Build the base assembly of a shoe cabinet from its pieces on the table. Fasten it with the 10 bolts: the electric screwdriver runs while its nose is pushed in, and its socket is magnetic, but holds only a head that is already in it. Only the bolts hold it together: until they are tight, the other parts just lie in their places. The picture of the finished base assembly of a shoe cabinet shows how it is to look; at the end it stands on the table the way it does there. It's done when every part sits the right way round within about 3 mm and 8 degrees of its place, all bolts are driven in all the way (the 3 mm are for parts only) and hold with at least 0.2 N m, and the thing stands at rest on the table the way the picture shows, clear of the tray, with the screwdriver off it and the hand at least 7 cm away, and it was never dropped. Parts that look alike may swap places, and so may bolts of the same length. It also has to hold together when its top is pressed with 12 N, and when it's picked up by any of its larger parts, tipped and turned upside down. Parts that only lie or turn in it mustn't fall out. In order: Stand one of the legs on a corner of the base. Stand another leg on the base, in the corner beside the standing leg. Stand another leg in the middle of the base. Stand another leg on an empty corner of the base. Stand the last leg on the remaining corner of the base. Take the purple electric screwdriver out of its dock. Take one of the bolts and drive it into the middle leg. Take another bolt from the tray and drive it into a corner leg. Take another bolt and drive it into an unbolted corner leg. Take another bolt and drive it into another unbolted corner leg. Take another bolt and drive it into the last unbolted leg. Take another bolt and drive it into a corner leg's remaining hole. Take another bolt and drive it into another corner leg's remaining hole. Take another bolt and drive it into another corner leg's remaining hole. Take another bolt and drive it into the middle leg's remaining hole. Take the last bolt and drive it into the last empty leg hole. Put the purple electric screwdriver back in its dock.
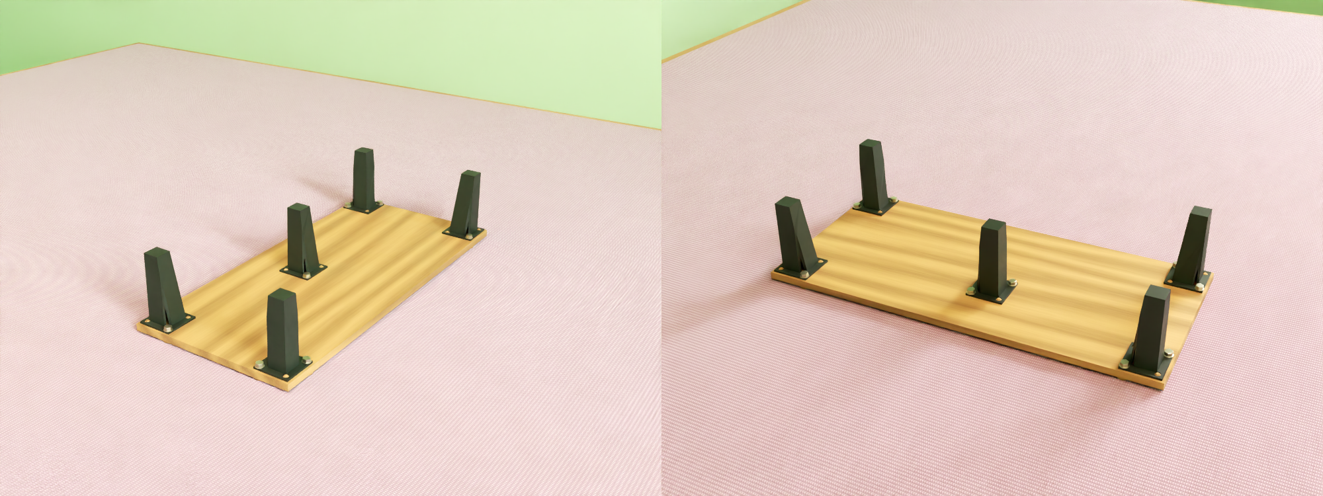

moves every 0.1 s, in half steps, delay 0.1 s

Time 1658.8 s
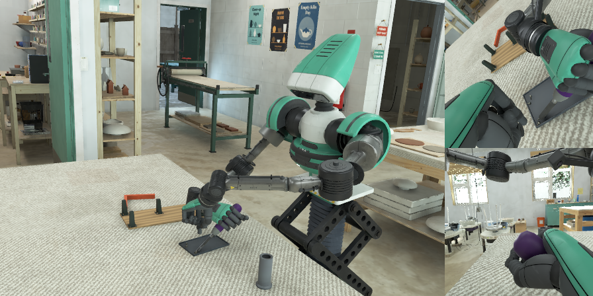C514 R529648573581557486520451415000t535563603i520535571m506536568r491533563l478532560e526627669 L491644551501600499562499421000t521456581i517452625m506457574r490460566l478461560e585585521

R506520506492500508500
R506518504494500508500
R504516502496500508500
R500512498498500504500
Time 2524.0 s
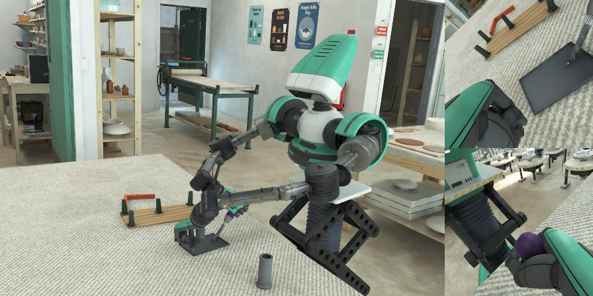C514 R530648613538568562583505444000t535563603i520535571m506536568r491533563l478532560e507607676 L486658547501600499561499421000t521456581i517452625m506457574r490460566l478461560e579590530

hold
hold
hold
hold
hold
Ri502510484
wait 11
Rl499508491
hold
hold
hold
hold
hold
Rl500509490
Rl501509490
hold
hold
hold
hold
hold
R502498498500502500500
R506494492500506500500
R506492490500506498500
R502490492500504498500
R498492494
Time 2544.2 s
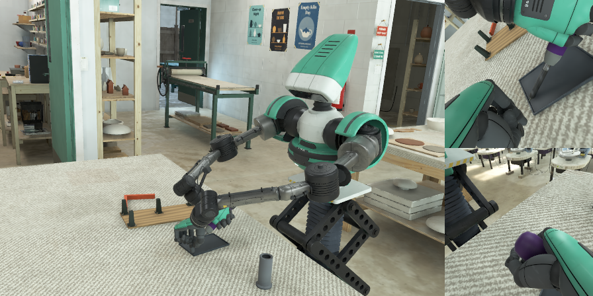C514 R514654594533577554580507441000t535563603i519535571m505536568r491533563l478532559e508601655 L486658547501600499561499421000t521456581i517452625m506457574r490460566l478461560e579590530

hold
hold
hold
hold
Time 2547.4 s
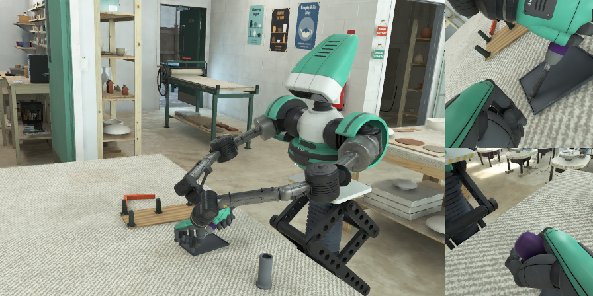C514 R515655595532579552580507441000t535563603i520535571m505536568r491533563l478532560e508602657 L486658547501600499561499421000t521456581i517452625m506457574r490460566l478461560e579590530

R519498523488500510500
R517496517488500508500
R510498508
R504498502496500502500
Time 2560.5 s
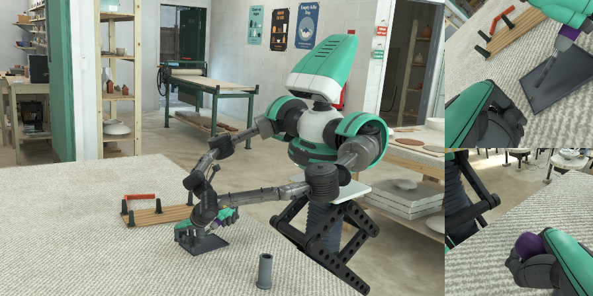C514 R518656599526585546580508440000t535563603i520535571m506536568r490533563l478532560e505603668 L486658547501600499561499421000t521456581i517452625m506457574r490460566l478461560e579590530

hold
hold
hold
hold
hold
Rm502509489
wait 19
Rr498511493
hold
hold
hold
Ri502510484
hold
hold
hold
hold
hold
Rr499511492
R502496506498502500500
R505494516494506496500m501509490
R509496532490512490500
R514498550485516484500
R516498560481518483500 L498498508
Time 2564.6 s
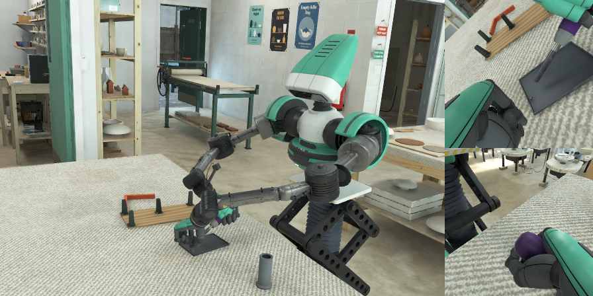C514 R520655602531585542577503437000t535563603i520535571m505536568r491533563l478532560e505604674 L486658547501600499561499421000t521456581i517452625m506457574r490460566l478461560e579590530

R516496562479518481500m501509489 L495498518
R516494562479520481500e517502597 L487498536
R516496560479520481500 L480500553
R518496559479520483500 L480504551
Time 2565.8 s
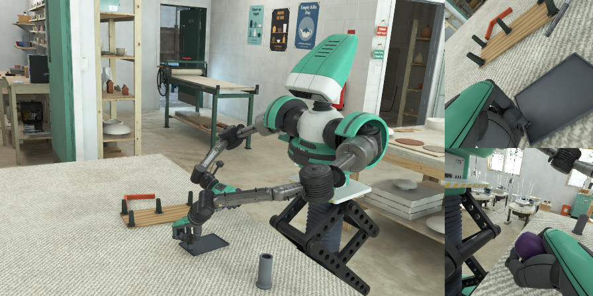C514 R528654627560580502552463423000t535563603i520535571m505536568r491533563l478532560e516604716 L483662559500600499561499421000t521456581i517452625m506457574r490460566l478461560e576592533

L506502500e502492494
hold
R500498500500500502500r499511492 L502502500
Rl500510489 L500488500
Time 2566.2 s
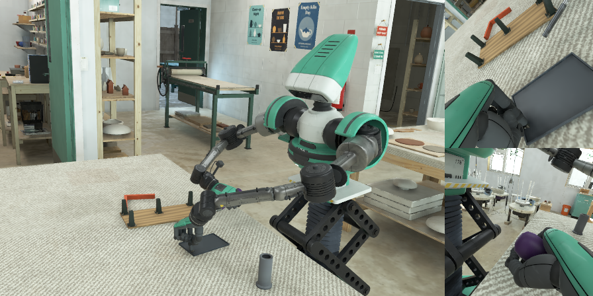C514 R528654627560580502552463423000t535563603i520535571m505536568r491533563l478532560e516604716 L484663559500600499561499421000t521456581i517452625m506457574r490460566l478461560e576591532

L500478498
L503476476
L510482446
L514490438
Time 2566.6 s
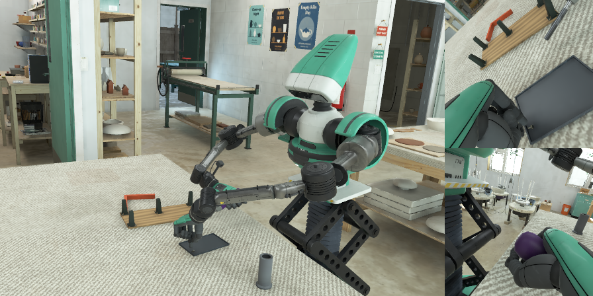C514 R528654627560580502552463423000t535563603i520535571m505536568r491533563l478532559e516604716 L484659555500600499561499421000t521456581i517452625m506457574r490460566l478461560e578590530

L510496454
L507498476
Rm501509488 L502498492
hold
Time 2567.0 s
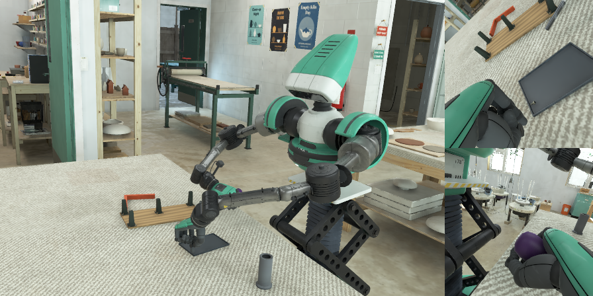C514 R528654627560580502552463423000t535563603i520535571m505536568r491533563l478532559e516604716 L486658547500600500561500421000t521456581i517452625m506457574r490460566l478461560e579590529

hold
hold
hold
hold
Ri501510483
hold
hold
hold
Rm501509489
hold
hold
hold
hold
hold
Ri502510484
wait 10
Rm502509489
hold
hold
hold
hold
Rm501509489
hold
hold
hold
hold
hold
hold
hold
hold
hold
Rl500510489
hold
hold
hold
hold
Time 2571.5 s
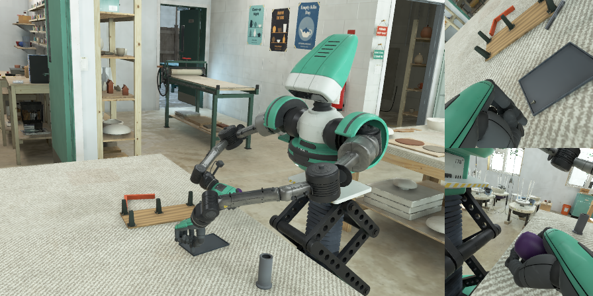C514 R528654627560580502552463423000t535563603i520535571m506536568r490533562l478532560e516604716 L486658547500600499561499421000t521456581i517452625m506457574r490460566l478461560e579590529

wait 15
Rr498511492l501511490
hold
hold
hold
Rl500510489
hold
Rl499510490
hold
Rr499511493
hold
hold
hold
hold
hold
Rr499511492
Rl500510489
hold
hold
hold
hold
hold
hold
hold
hold
hold
hold
hold
hold
Rl499510490
hold
hold
hold
Rm500509489
hold
Rm501509489
hold
hold
Rr500512493l500510489
hold
hold
hold
hold
Rr498511492
hold
hold
hold
hold
hold
hold
hold
hold
hold
Rm502509489
hold
hold
Rl500511490
Ri502510484
hold
hold
hold
hold
hold
Rl500510489
hold
hold
hold
hold
hold
hold
Rm501509489
hold
hold
hold
hold
hold
hold
hold
hold
Rl499510490
hold
hold
hold
hold
hold
R502496492500502500500
R501496480500504498500
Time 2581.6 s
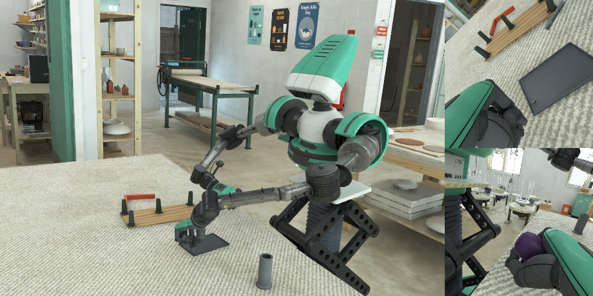C514 R528654627560580502552463423000t535563603i520535571m505536568r491533563l478532559e516604716 L486658547500600499561499421000t521456581i517452625m506457574r490460566l478461560e579590529

R503490462500506496500
R504484444502510492500
R506480430502514490500e489516462
R505480422500518488500r499512493l500510489
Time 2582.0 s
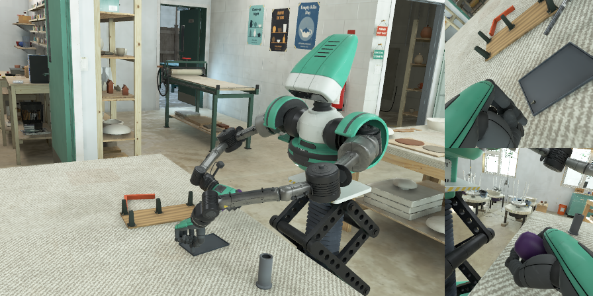C514 R529652618564576500545462419000t535563603i520535571m505536568r491533563l478532559e514607709 L486658547500600499561499421000t521456581i517452625m506457574r490460566l478461560e579590529

R507480420500518488500
R507478420500518488500
R509478418498516488500e494518452
R509482414498518488500i502510483
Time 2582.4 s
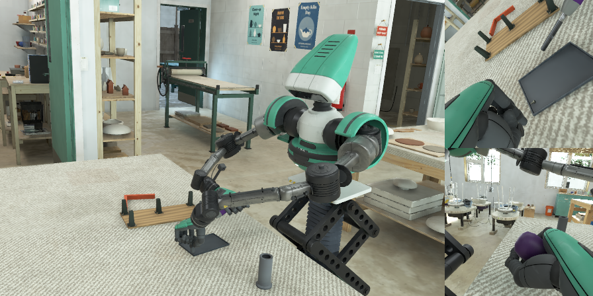C514 R531648601571570492531458415000t535563603i520535571m505536568r491533563l478532559e513612700 L486658547500600499561499421000t521456581i517452625m506457574r490460566l478461560e579590529

R509480412498518488500
R511476414496518488500r499511492
R511476416496518488500e502514452
R511480420496518488500
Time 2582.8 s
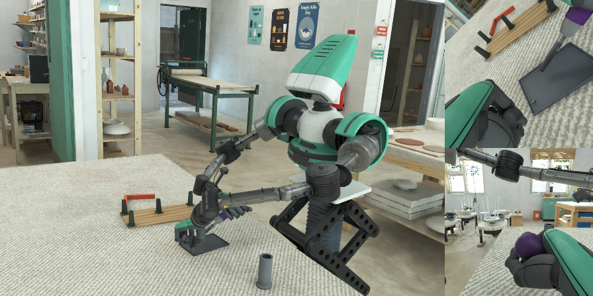C514 R533644584576563484518455413000t536563603i520535571m505536568r491533563l478532559e513615691 L486658547500600499561499421000t521456581i517452625m506457574r490460566l478461560e579590529

R504488432496516490500
R496502450496512494500
R491512470
R490518486
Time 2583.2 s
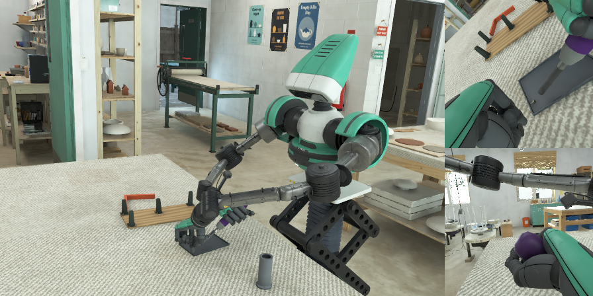C514 R533642570579556475506452412000t536563603i520535571m505536568r491533563l478532559e515618682 L486658547500600499561499421000t521456581i517452625m506457574r490460566l478461560e579590529

R492514496
hold
hold
hold
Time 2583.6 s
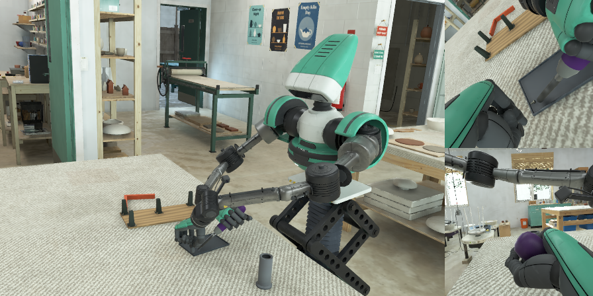C514 R532645568579556473505452413000t536563603i520535571m505536568r491533563l478532559e516619679 L486658547500600499561499421000t521456581i517452625m506457574r490460566l478461560e579590529

hold
hold
Rl500511490
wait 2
R498500500
R494504498
R492506498
R494506500i501510484
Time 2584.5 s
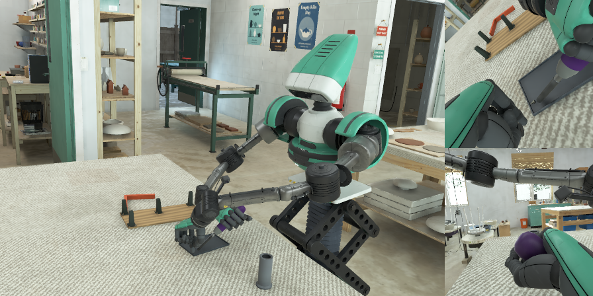C514 R531646568579556473505452413000t536563603i520535571m505536568r491533563l478532560e516620679 L486658547500600499561499421000t521456581i517452625m506457574r490460566l478461560e579590529

R496504500
hold
hold
hold
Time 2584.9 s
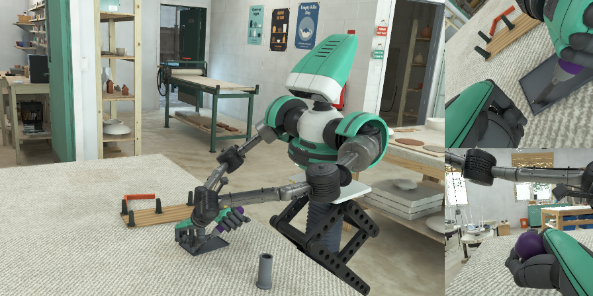C514 R530647567578556473505451413000t535563603i519535571m505536568r491533563l478532560e516620678 L486658547500600499561499421000t521456581i517452625m506457574r490460566l478461560e579590529

hold
hold
hold
hold
Ri502510484
hold
hold
hold
hold
Rl499510489
Rm501509490
hold
hold
Rr498511493
hold
hold
hold
hold
Rm501509489
hold
hold
Rr499511492
Rl500510490
hold
hold
hold
hold
hold
hold
hold
Rr499512493
hold
Rl500510489
hold
Rr499511492
hold
hold
hold
hold
hold
hold
Rm501509488
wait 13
Rm502509489l500511490
hold
hold
hold
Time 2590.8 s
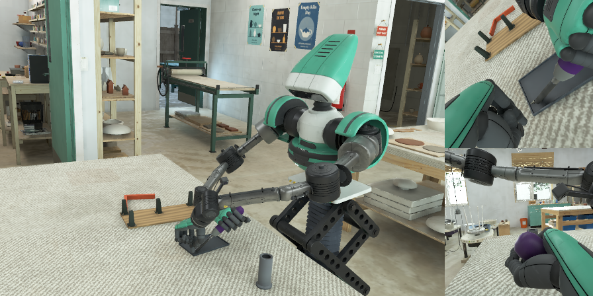C514 R530647567578556473505452413000t536563603i520535571m506536568r491533563l478532559e516620678 L486658547500600499561499421000t521456581i517452625m506457574r490460566l478461560e579590529

Rm501509489
hold
hold
hold
hold
hold
hold
hold
hold
hold
hold
hold
hold
Rl499510490
hold
hold
Ri502510483
hold
hold
hold
hold
Rl500510489
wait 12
Ri502510484
hold
hold
hold
hold
hold
hold
Rl500511490
hold
hold
hold
hold
hold
hold
hold
hold
hold
hold
Rl499510490
hold
hold
R502498498502504500500
R502498494502506500500
R500496494500506500500
R498494496
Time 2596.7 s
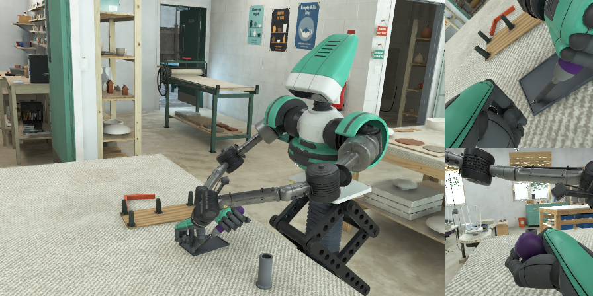C514 R530647567578556472503452412000t536563603i520535571m506536568r491533563l478532560e516620679 L486658547500600499561499421000t521456581i517452625m506457574r490460566l478461560e579590529

R494492498
R494494498
R494496498
Ri501510484
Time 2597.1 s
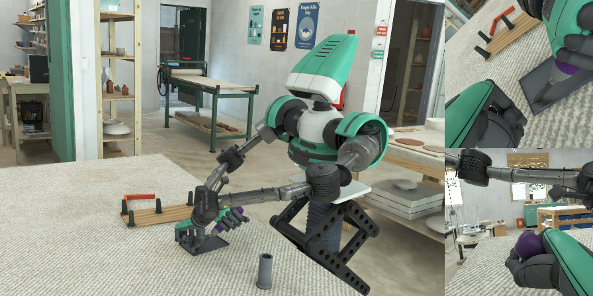C514 R529646566578556471501452412000t536563603i520535571m506536568r491533563l478532560e516620678 L486658547500600499561499421000t521456581i517452625m506457574r490460566l478461560e579590529

R496498500
R498500500
R498500500l500510489
R500502500
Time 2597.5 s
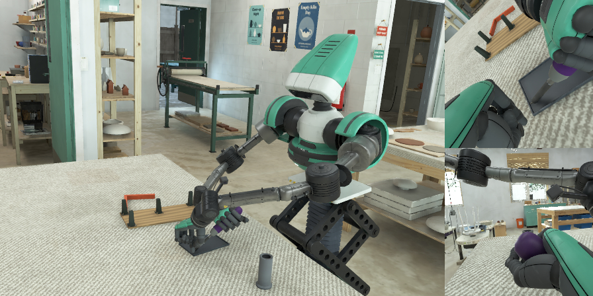C514 R529646566578556471501452412000t535563603i519535571m505536568r491533563l478532560e516620678 L486658547500600499561499421000t521456581i517452625m506457574r490460566l478461560e579590529

R500504500
R500504500e496496498
R496502512500492500500m501509490
R491500526502482500500
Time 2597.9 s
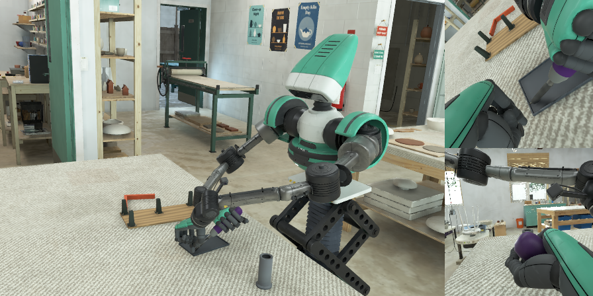C514 R529647566577556471502452413000t535563603i519535571m505536568r491533563l478532559e516620678 L486658547500600499561499421000t521456581i517452625m506457574r490460566l478461560e579590529

R491500526502482500500
hold
Ri502510484
R500498500
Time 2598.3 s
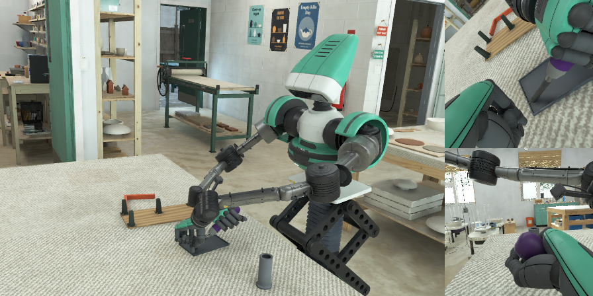C514 R527647570579557478511452413000t535563603i519535571m505536568r491533563l478532559e514618677 L486658547500600499561499421000t521456581i517452625m506457574r490460566l478461560e579590529

hold
R500498500500500498500m501509489
hold
R500500500
hold
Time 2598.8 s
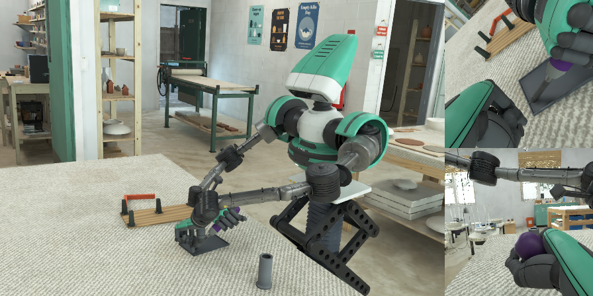C514 R527647570580556478510452413000t535563603i520535571m505536568r491533563l478532559e515618677 L486658547500600499561499421000t521456581i517452625m506457574r490460566l478461560e579590529

hold
hold
hold
hold
Rr498512493
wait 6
Rr499511492
hold
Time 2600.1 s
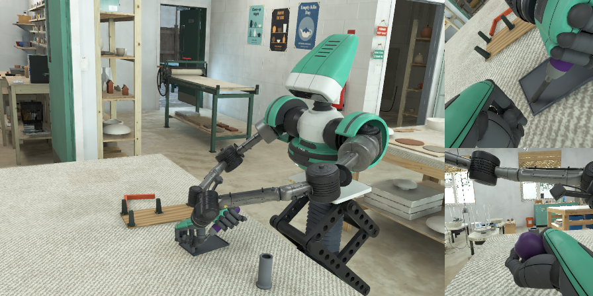C514 R527647570579557478510452413000t535563603i520535571m505536568r490533563l478532559e515618677 L486658547500600499561499421000t521456581i517452625m506457574r490460566l478461560e579590529

Rl501511490
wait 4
Rl499510490
hold
hold
Ri502510483
hold
hold
Rm501509488
hold
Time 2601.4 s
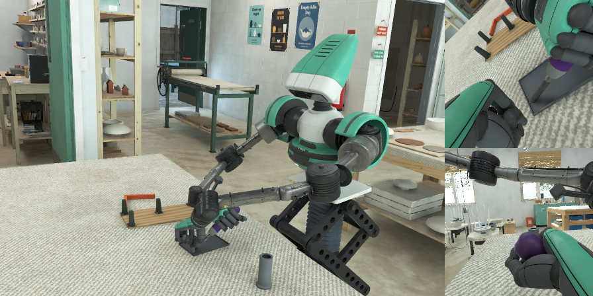C514 R527647570579557478510452413000t535563603i520535571m505536568r491533563l478532560e515618677 L486658547500600499561499421000t521456581i517452625m506457574r490460566l478461560e579590529

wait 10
Rr499512493
Rl499510489
hold
hold
Rr499511492
hold
hold
hold
Rl500510490
Rm502509489
hold
hold
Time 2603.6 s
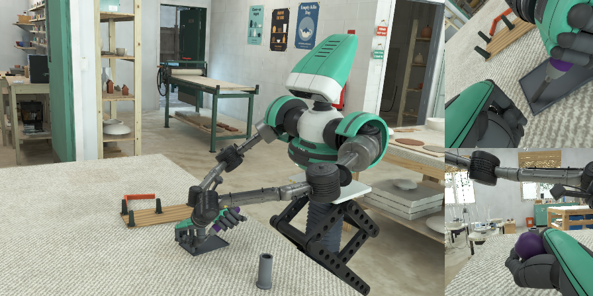C514 R527647570579557478510452413000t536563603i520535571m506536568r491533563l478532559e515618677 L486658547500600499561499421000t521456581i517452625m506457574r490460566l478461560e579590529

hold
Rm501509489
hold
Ri502510484
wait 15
Rl500511490
hold
hold
hold
hold
hold
hold
hold
hold
hold
R504506502498498502500
R506514506496498508500
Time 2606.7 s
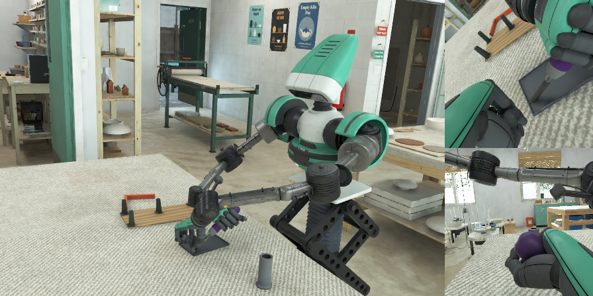C514 R527647570579557478511451413000t536563603i520535571m506536568r491533563l478532560e515618677 L486658547500600499561499421000t521456581i517452625m506457574r490460566l478461560e579590529

R508520506494500512500
R508520504494500512500i501510484
R508518504494500510500l500510489
R506514504496500506500
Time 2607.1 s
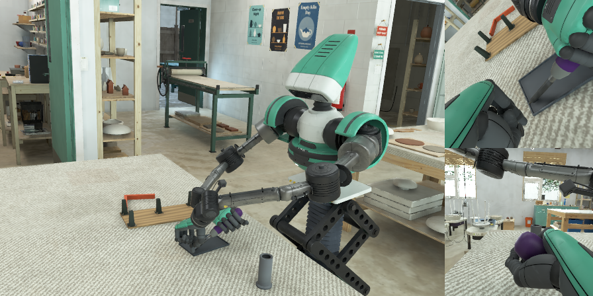C514 R529651571574563476515449415000t535563603i519535571m506536568r491533563l478532560e515619678 L486658547500600499561499421000t521456581i517452625m506457574r490460566l478461560e579590529

R502508502498500504500
hold
hold
R498498500500500498500
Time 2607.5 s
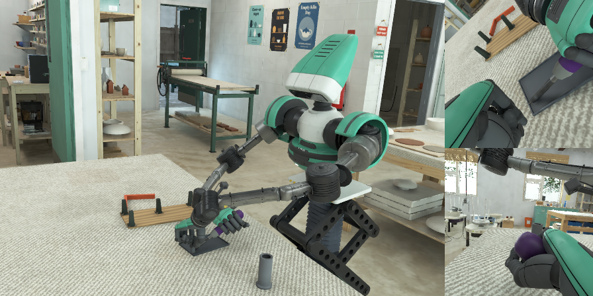C514 R529653571572565475517448416000t535563603i519535571m506536568r491533563l478532559e516620679 L486658547500600499561499421000t521456581i517452625m506457574r490460566l478461560e579590529

Rl499510490
hold
hold
Rr498512493
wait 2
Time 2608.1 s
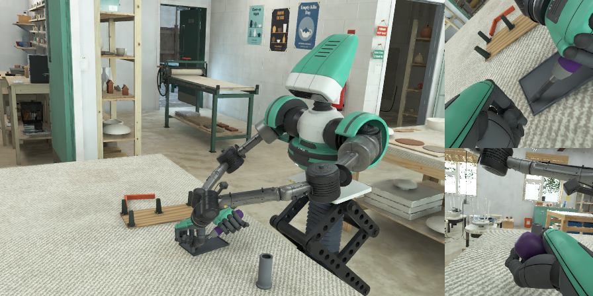C514 R529653571572564474517448416000t535563603i519535571m505536568r490533563l478532559e516620679 L486658547500600499561499421000t521456581i517452625m506457574r490460566l478461560e579590529

Ri502510483
hold
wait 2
Rr499511492
hold
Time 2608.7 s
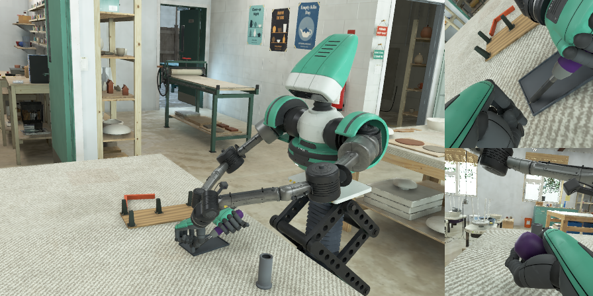C514 R529653571572564474517448416000t535563603i520535571m505536568r490533563l478532559e516620679 L486658547500600499561499421000t521456581i517452625m506457574r490460566l478461560e579590529

Rl500510489
hold
hold
hold
hold
hold
Rm501510490
hold
hold
hold
hold
Rm501509489
hold
Ri502510484
hold
hold
hold
Rr499512493
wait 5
Rr499511492l501511490
hold
hold
hold
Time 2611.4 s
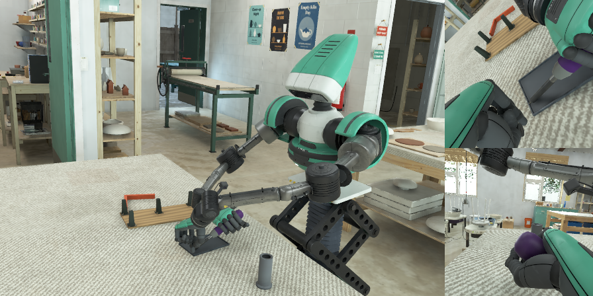C514 R529653571572564474517448416000t535563603i520535571m505536568r491533563l478532560e516620679 L486658547500600499561499421000t521456581i517452625m506457574r490460566l478461560e579590529

hold
Rl499510490
hold
hold
hold
hold
hold
hold
Rm501509488
hold
hold
hold
hold
Rl499510489
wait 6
Rl500510490
hold
Rm501509489
R500500500502498500500
R498504504510492506500
R496508510520486511500
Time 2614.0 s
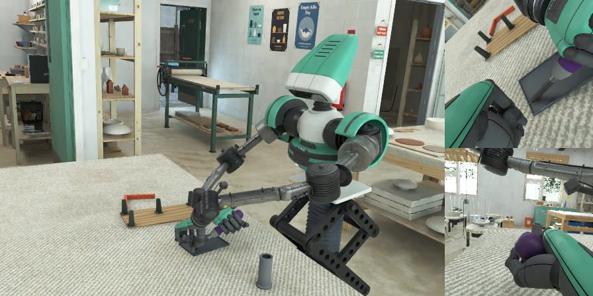C514 R529653571572565476518449416000t535563603i520535571m505536568r491533563l478532559e516620679 L486658547500600499561499421000t521456581i517452625m506457574r490460566l478461560e579590529

R496506508518488509500
R498502504508496504500i502510483e488488494
R500498496492506494500
R504496492478514487500
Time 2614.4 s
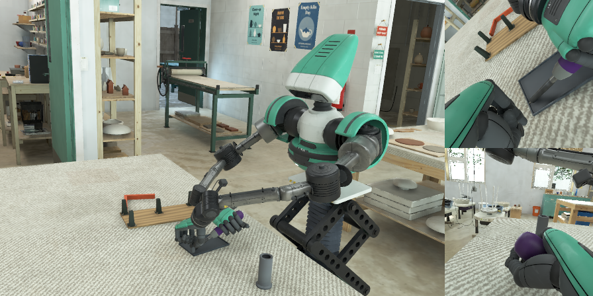C514 R529654573569570483524455414000t536563603i520535571m505536568r491533563l478532559e513617678 L486658547500600499561499421000t521456581i517452625m506457574r490460566l478461560e579590529

R504494488471518485500 L500498500
R504492486473518485500
R502494490482512489500
R502498496494504494500
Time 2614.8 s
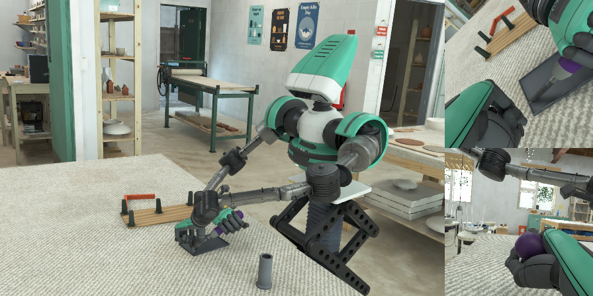C514 R529653569572559463510439422000t536563603i520535571m505536568r491533563l478532559e520624680 L486658547500600499561499421000t521456581i517452625m506457574r490460566l478461560e579590529

R500500504510494504500
R498502510522486509500
R500502512518488507500e476472493
R506500510508494504500
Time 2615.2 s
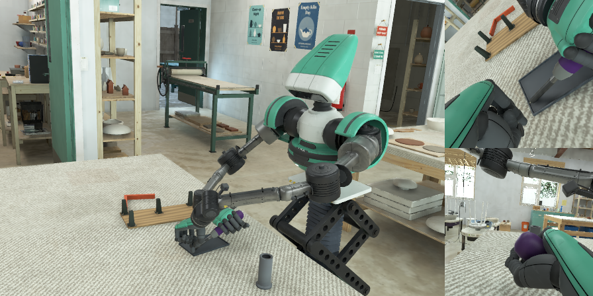C514 R529653571571564472516446417000t536563603i520535571m505536568r491533563l478532559e517622680 L486658547500600499561499421000t521456581i517452625m506457574r490460566l478461560e579590529

R518496509498498506500
R528494513494500512500m502509489
R526492513492500514500
R520492509492500514500r498511492
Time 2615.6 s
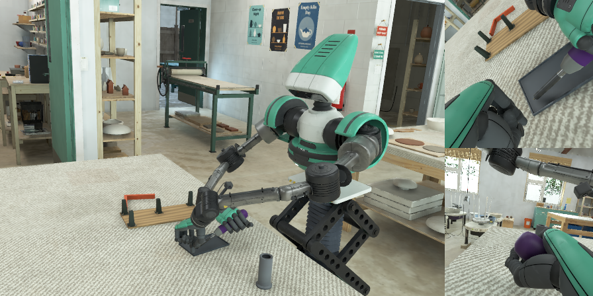C514 R534653573567569472521446418000t536563603i520535571m506536568r491533563l478532559e516620684 L486658547500600499561499421000t521456581i517452625m506457574r490460566l478461560e579590529

R510494506
hold
hold
Rm501509489
hold
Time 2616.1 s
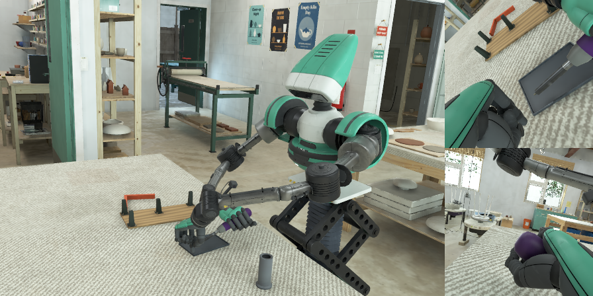C514 R535653574565570471523445420000t536563603i520535571m506536568r490533562l478532559e517620686 L486658547500600499561499421000t521456581i517452625m506457574r490460566l478461560e579590529

hold
hold
Ri501510484r499512493l501511489
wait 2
Rl500510489
hold
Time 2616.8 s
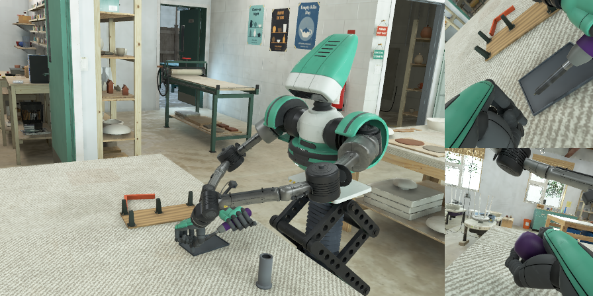C514 R535653574565570471523445420000t535563603i519535571m505536568r491533563l478532559e517620686 L486658547500600499561499421000t521456581i517452625m506457574r490460566l478461560e579590529

hold
Rr499511492
Rl499510489
hold
hold
Ri502510484
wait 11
Rl500510490
